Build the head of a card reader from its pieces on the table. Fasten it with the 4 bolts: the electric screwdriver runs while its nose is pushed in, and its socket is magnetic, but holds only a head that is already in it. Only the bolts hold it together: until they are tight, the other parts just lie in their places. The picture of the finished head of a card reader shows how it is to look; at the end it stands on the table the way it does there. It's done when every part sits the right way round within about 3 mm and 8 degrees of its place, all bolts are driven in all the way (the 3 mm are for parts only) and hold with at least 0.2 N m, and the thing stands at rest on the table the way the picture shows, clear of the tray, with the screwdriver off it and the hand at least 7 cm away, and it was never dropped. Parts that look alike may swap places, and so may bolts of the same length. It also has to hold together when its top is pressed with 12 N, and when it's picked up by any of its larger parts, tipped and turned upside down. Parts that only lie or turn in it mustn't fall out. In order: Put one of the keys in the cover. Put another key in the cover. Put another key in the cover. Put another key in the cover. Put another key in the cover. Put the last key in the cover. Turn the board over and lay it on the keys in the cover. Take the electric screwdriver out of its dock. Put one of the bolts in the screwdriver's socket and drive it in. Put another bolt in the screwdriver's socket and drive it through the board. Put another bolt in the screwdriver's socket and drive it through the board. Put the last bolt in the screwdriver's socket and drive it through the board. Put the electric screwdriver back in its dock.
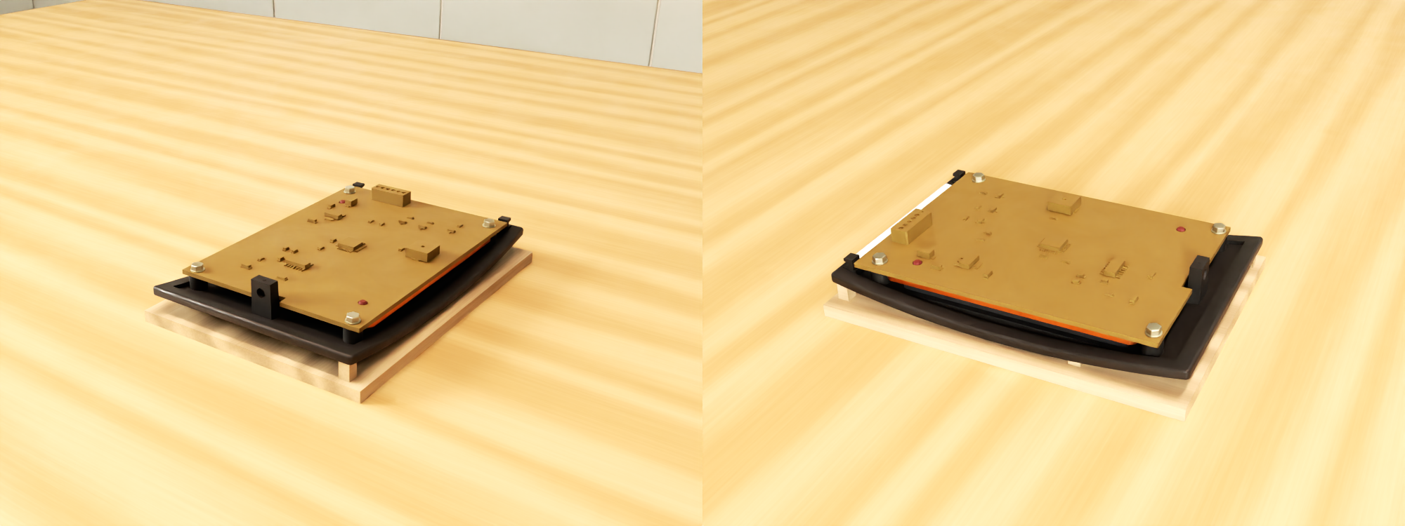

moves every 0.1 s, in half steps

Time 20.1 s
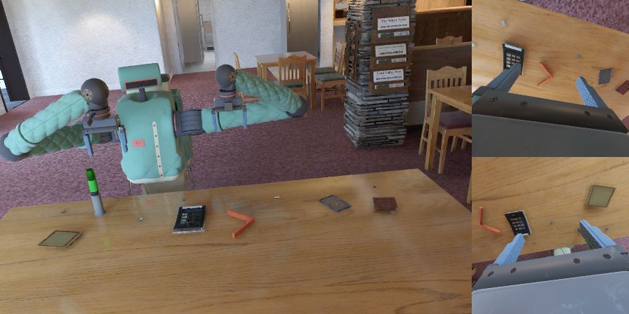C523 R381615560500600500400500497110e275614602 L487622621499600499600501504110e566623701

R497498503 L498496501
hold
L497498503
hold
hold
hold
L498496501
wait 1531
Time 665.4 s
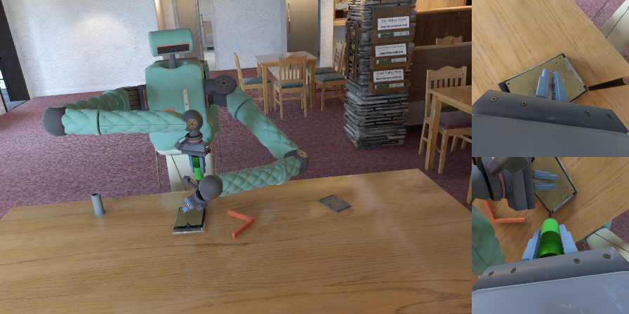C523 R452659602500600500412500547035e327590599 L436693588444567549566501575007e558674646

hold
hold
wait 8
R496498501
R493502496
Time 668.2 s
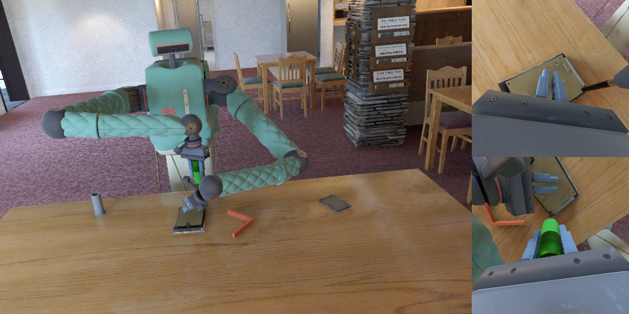C523 R451663601501600500412501547035e326593599 L436693588444567549566501575007e558674646

hold
R499500502
hold
hold
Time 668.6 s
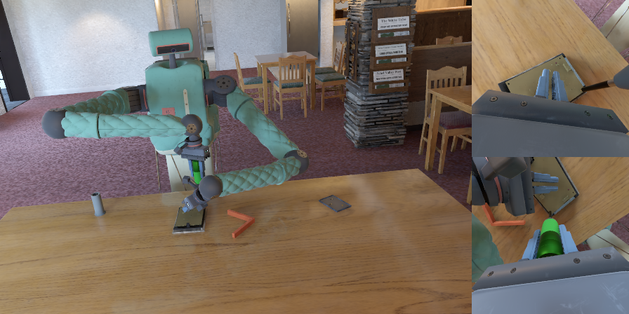C523 R451663601500600500412500547035e326593599 L436693588444567549566501575007e558674646

R498500501
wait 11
R497494503
R497492503
hold
R499496502
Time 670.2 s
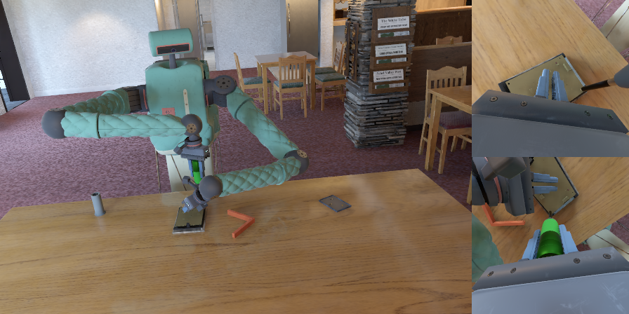C523 R451663601500600500412500547035e326593599 L436693588444567549566501575007e558674646

R501496502
R502496501
R499496502
R496496505
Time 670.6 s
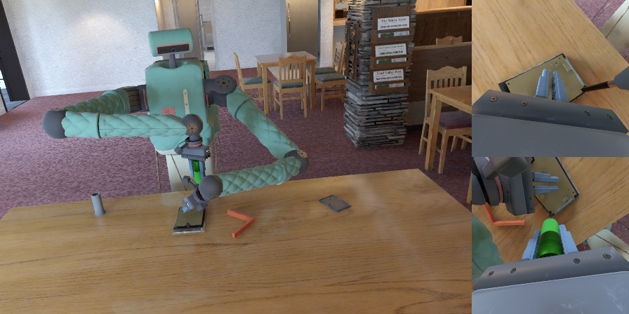C523 R451663601500600500412500547035e327593599 L436693588444567549566501575007e558674646

hold
R494496505
R495496503
R496496501
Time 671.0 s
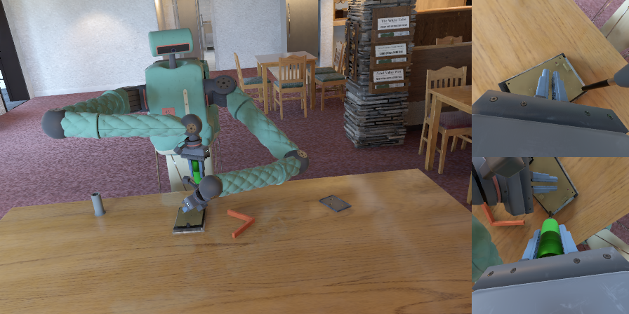C523 R451663601501600500412500547035e326593599 L436693588444567549566501575007e558674646

R498496499
R501496498
hold
R501496502
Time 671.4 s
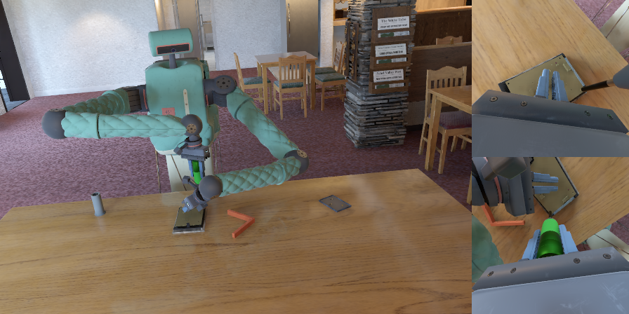C523 R451663601500600501412500547035e326593599 L436693588444567549566501575007e558674646

R499498504
hold
R497496503
hold
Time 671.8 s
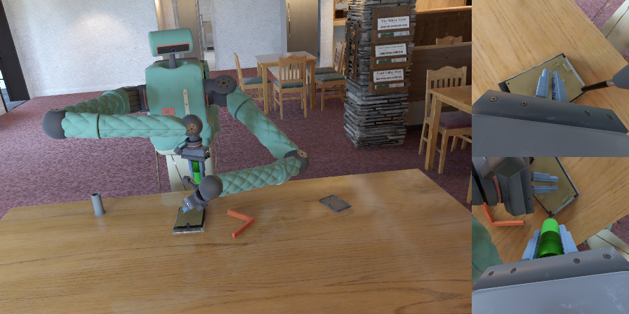C523 R451663601500600500412500547035e326593599 L436693588444567549566501575007e558674646

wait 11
L499500502
R498496501 L499502502
R498498501 L498506501
R499502502 L498510501
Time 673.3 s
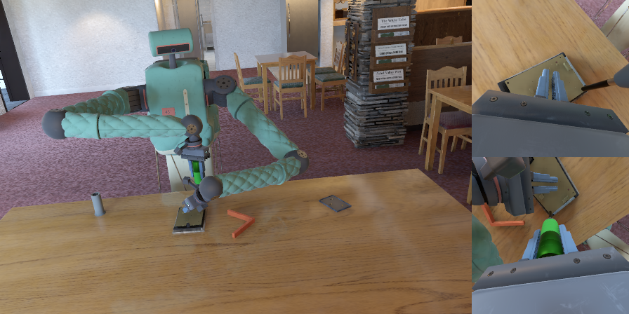C523 R451664601500600500412500547035e326593599 L436694588444567549566501575007e558674646

R499504502 L499512504
R499504504 L499510504
R497506503e502506499 L499506502
R498506501 L498504501
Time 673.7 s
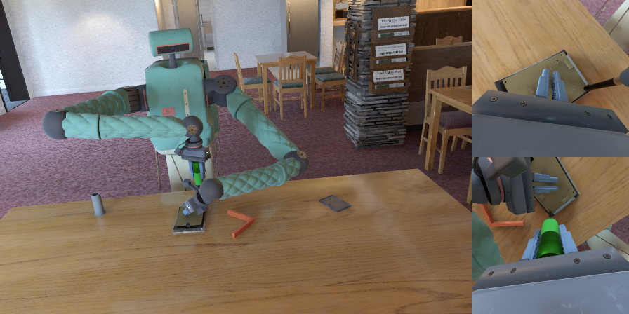C523 R451665601500600500412500547035e327593599 L436696588444567549566501575007e557675647

R498506501 L498504501
L499504502
R498504501 L500500500
L499502502
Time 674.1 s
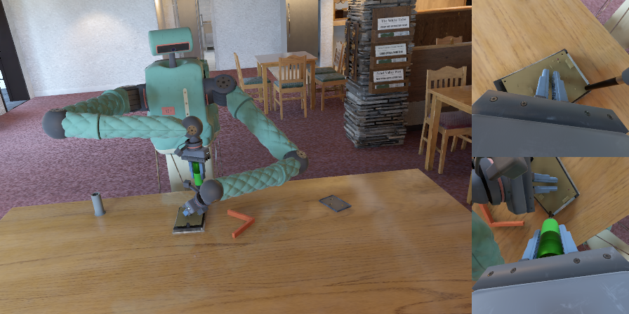C523 R451665601500600500412500547035e327593598 L436697588444567549566501575007e557675648

R498506501
hold
hold
hold
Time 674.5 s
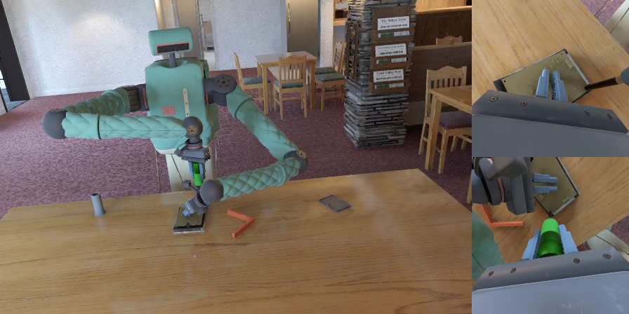C523 R451665601500600500412500547035e327593598 L436697588444567549566501575007e557675648

hold
hold
R498506501
hold
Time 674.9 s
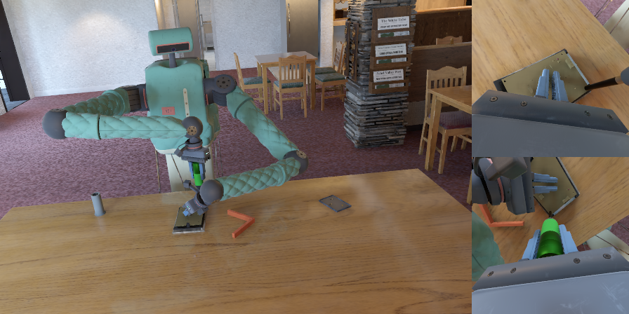C523 R451665601500600501412500547035e327593598 L436697588444567549566501575007e557675648

hold
hold
R498506501
hold
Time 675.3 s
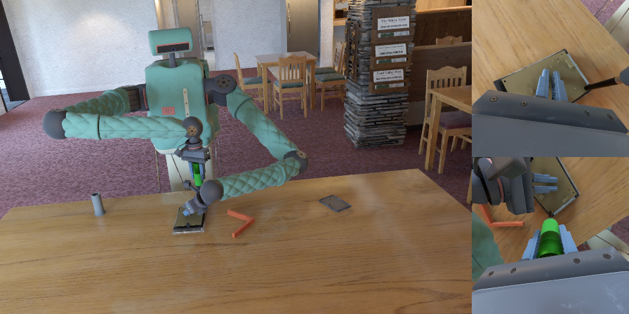C523 R451665601500600501412500547035e327593598 L436697588444567549566501575007e557675648

hold
R498506501
hold
hold
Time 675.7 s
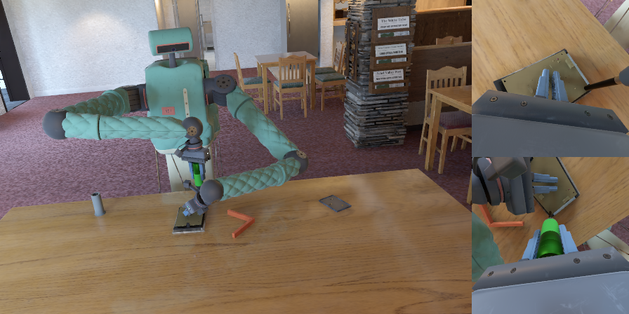C523 R451666601500600501412500547035e327594598 L436697588444567549566501575007e557675648

hold
hold
hold
hold
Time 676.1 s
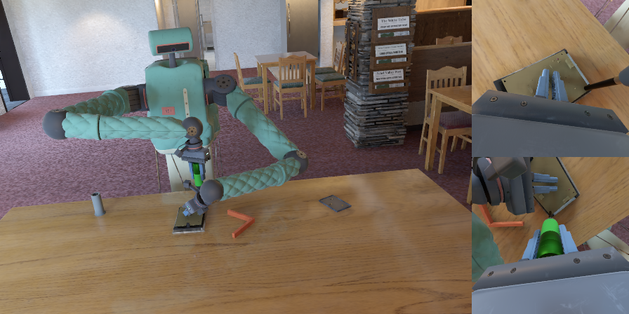C523 R451666601500600501412500547035e327594598 L436697588444567549566501575007e557675648

hold
hold
hold
hold
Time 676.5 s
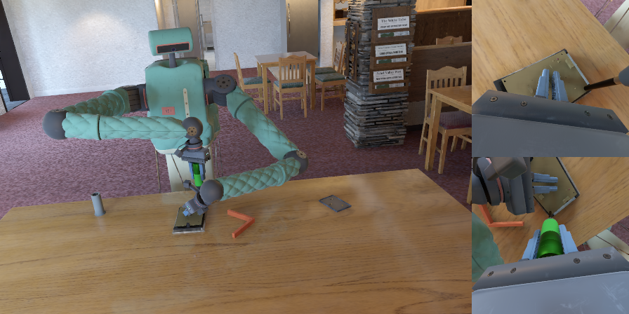C523 R451666601500600501412500547035e327594598 L436697588444567549566501575007e557675648

hold
hold
hold
hold
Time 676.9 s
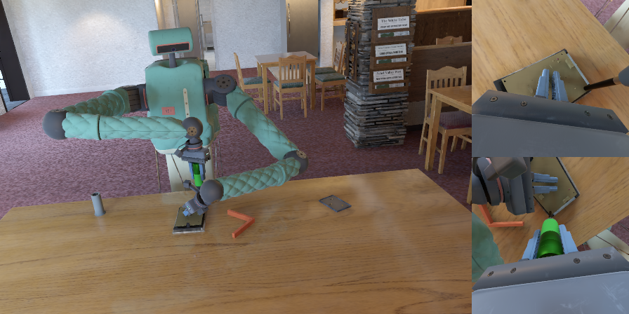C523 R451666601500600501412500547035e327594598 L436697588444567549566501575007e557675648

hold
hold
hold
hold
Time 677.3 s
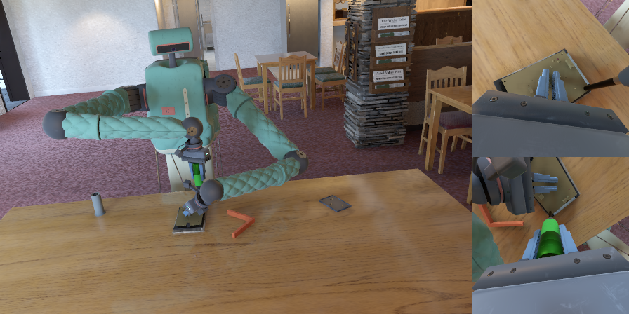C523 R451666601500600501412500547035e327594598 L436697588444567549566501575007e557675648

hold
hold
hold
hold
hold
hold
hold
hold
R498506501
hold
R498506501
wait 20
R498504501
R498502501
R498500501
R498498501
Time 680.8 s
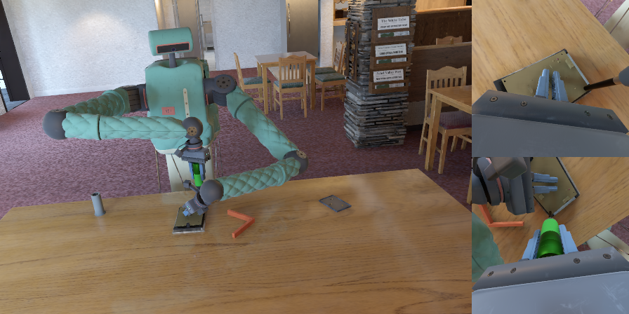C523 R451666601500600501412500547035e327594598 L436697588444567549566501575007e557675648

R498498501
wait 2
R498502501
R498504501
R498506501
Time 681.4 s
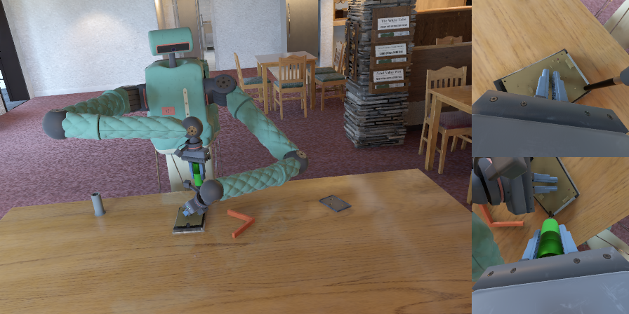C523 R451665601500600501412500547035e327594598 L436697588444567549566501575007e557675648

R498508501
R498510501
hold
hold
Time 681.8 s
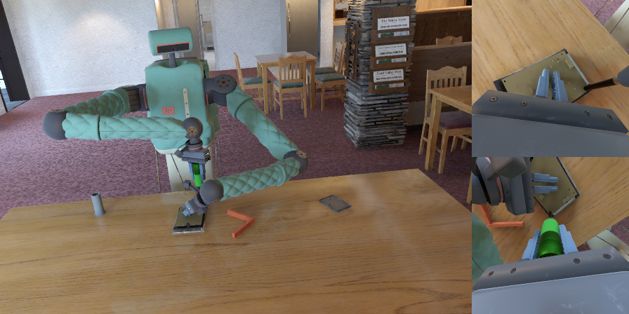C523 R451666601500600501412500547035e327594598 L436697588444567549566501575007e557675648

hold
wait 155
R498502501
R498492501
R497484503
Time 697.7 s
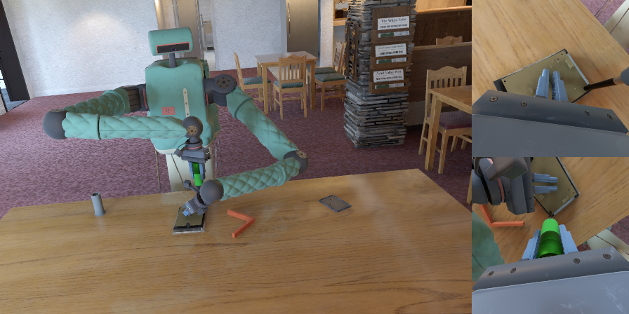C523 R451665601500600501412500547035e327594598 L436697588444567549566501575007e557675648

R497478503
R497468503
R499472504 L499498502
L502494501
